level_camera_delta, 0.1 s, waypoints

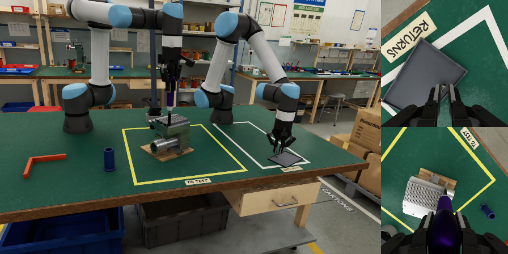R -64 222 1018, 1 100 1, -45 1 -90, 34. L 437 494 1060, 0 100 0, -97 0 25, 12. Camera 544, 2 36 93, 100 -7 0

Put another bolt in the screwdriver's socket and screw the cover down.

R500500500500500499467 L500500500500500500500
